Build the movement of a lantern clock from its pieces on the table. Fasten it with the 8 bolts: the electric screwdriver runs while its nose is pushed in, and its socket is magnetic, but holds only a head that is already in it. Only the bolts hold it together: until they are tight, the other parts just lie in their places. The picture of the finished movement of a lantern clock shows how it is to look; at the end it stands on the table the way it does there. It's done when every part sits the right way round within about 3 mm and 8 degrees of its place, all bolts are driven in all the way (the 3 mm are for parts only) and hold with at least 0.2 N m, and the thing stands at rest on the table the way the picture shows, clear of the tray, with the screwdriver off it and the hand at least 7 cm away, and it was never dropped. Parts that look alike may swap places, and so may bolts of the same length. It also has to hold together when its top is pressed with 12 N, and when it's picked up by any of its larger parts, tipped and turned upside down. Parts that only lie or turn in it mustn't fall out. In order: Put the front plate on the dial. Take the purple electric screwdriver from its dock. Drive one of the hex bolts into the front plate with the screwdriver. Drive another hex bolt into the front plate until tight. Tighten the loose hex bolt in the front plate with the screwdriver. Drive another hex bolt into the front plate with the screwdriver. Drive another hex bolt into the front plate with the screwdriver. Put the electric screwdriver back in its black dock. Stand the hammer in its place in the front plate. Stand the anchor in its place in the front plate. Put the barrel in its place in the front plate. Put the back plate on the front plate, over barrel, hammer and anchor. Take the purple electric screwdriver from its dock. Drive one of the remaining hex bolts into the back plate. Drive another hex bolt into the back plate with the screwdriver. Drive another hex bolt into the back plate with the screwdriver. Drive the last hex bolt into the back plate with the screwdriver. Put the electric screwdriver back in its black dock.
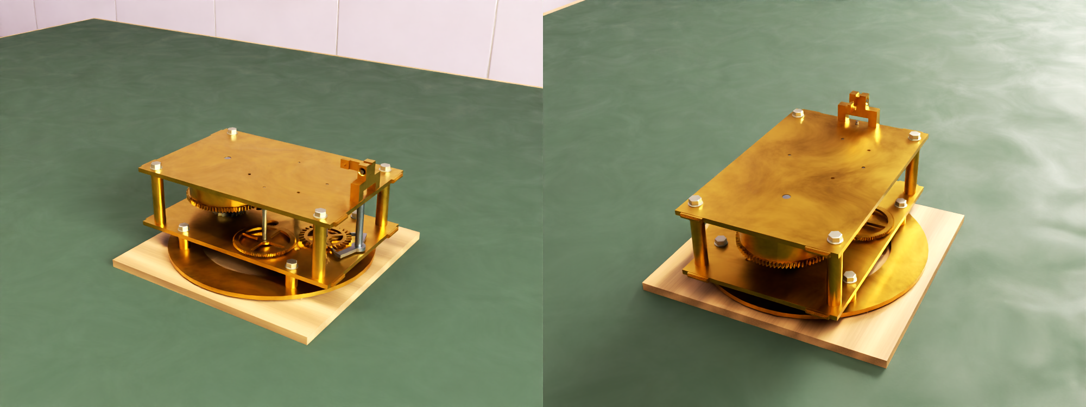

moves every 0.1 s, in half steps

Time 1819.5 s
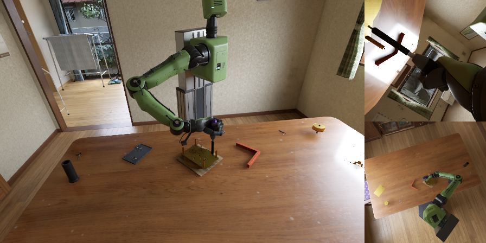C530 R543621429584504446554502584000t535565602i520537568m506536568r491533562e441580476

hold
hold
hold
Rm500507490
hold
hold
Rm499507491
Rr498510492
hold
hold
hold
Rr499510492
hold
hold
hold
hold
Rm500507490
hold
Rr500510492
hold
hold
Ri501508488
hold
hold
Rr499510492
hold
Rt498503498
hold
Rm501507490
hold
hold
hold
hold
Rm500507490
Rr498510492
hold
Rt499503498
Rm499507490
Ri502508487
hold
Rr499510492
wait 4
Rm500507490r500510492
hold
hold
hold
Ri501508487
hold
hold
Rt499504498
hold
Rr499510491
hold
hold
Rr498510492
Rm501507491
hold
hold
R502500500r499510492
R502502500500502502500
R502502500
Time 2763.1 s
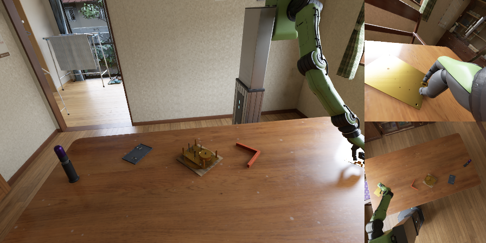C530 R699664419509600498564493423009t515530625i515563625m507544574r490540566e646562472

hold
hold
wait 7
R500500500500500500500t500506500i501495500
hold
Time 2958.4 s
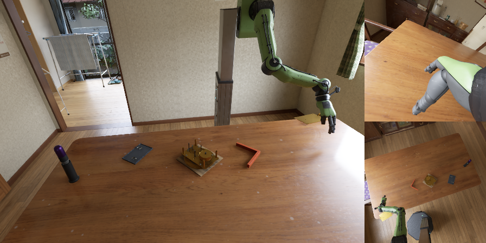C530 R692650473515599498477502403096t515488623i523602626m507607625r490540566e625576525

R521496511502496500500 B530498450
R536494518504492499500 B522499463
R545492523506488499500 B513499477
R557490529506486499500
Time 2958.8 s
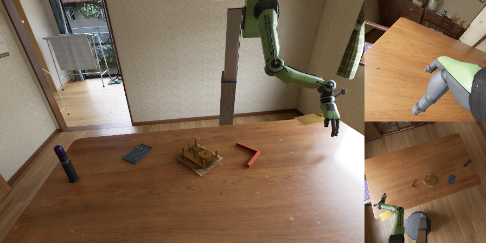C530 R695649468516599501474505404096t515488623i523602626m507607625r490540566e628577524

R557490531506486499500 B500499503
R554492532506488499500 B499499511
R546496525506490499500 B500499518
R541498523504490499500 B500499525
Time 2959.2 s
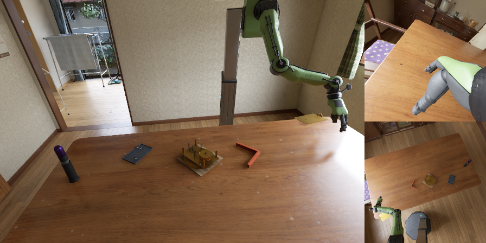C530 R710647477516598507486509401096t515488623i523602625m507607625r490540566e637579527

R534498520504492499500 B500499532
R531496523503492497500 B500499539
R526496522503492497500 B500499545
R526496522504492499500 B500499551
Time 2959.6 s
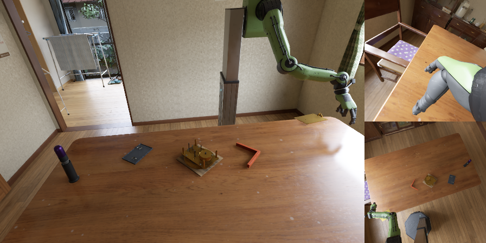C530 R732647495516598512504512401096t515488623i523602625m507607625r490540566e651579532

R524498521504494499500 B500499556
R522498521504494499500 B500499561
R518500520502494500500 B501499566
R515498519502494500500 B501499571
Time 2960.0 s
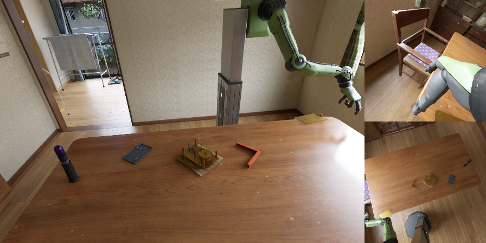C530 R756646522513598518526514404096t515488623i523602625m507607625r490540566e668580542

R514498521502494500500 B500499576
R514498521502494500500 B500499579
R509498518502496500500 B501499581
R505498513502496500500 B501499583
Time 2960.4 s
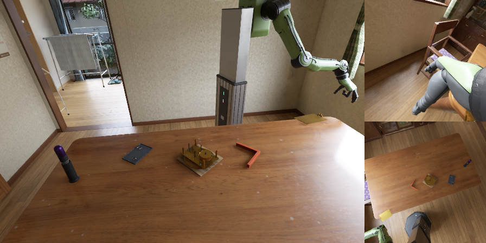C530 R776646562507597522550515415096t515488623i523602625m507607625r490540566e685580558

R505498513 B500499586
R505498511 B500499587
R501498510500498500500 B501499588
R500500506500498500500 B501499587
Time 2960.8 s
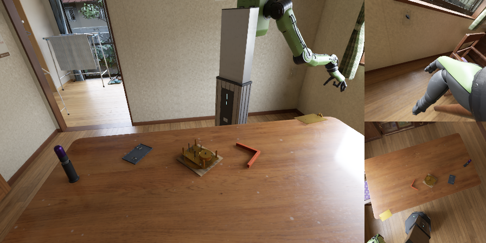C530 R785646606501597524571516432096t515488623i523602625m507607625r490540566e698580579

B501499588
B501499587
R499500496 B501499585
R499500494 B501499583
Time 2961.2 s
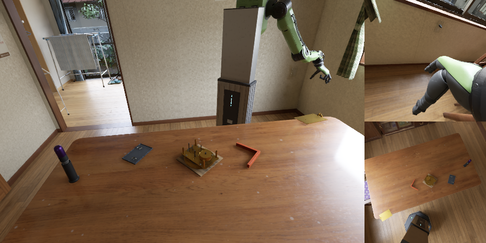C530 R783646648495597523586516452096t515488623i523602625m507607625r490540566e706580601

R500500492500502500500 B501499580
R501500489500504500500 B501499577
R504500484 B501499573
R506500482498504499500 B501499569
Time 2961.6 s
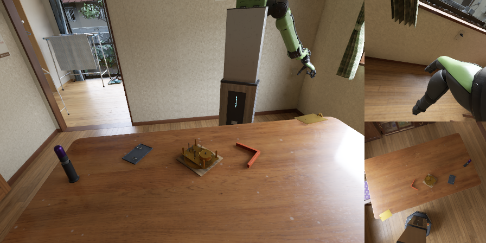C530 R773646682491597521594515470096t515488623i523603625m507607625r490540566e707580620

R508500482 B501499564
R507500480500504498500 B501498559
R509500477500506498500 B501498554
R511500477500506498500 B501498548
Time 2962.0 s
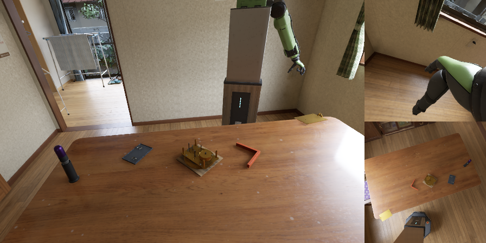C530 R762646704490598519597514482096t515488623i523603625m507607625r490540566e707580634

R512500476500506498500 B501498542
R516502473500506498500 B501498535
R518502473498508499500 B501498529
R518502473498508499500 B501498522
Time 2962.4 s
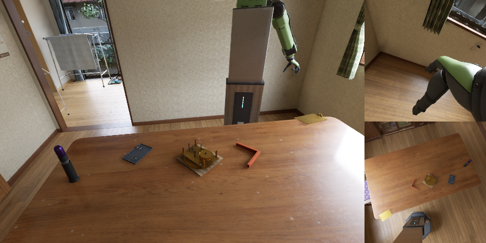C530 R757647712491598517598512487096t515488623i523603625m507607625r490540566e706579640

R518502473499506496500 B502498515
R517502471499506496500 B502498508
R517502471499508496500
R514502476
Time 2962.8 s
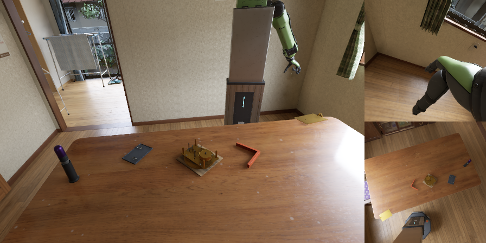C530 R759647710494598517598509484096t515488623i523603625m507607625r490540566e707579640

R510500483500504498500
R505500488
R502500493500502500500
R501500498
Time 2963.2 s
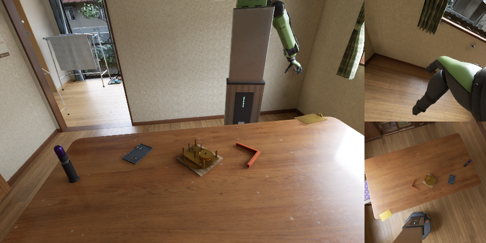C530 R760647708495598517598508482096t515488623i523603625m507607625r490540566e708578638

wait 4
B500500500
hold
hold
hold
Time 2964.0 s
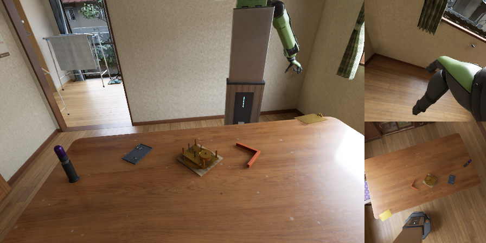C530 R760647708495598517598508482096t515488623i523603625m507607625r490540566e708578638

hold
hold
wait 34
R500500498t500511502i500495501m500495500
R499502494496498499500t500518502i500488501m500488500
